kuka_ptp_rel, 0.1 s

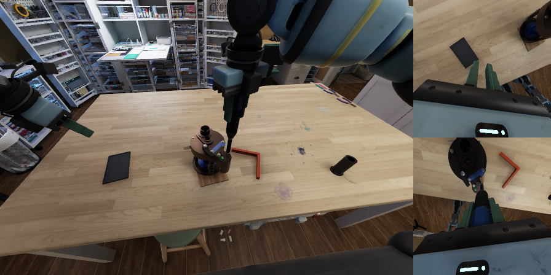R joints 139 28 -88 94 109 -100 44, 493 -114 317, -1 -1 -100, 40 -92 0, 32. L joints 129 65 -83 110 95 -82 12, 520 296 275, 31 -22 -93, -57 -82 0, 17. Torso joints 385. Base. Head -6 45. Camera 202 -9 530, 70 -8 -71, -11 -99 0

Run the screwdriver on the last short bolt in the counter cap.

R: PTP_REL {A1 0.01, A2 0.04, A3 0.03, A4 0.14, A5 0.02, A6 0.01, A7 0.10}
R: GRIP(0.0)
L: PTP_REL {A1 0.01, A2 0.03, A3 0.00, A4 0.05, A5 0.00, A6 0.00, A7 0.03}
L: GRIP(16.0)
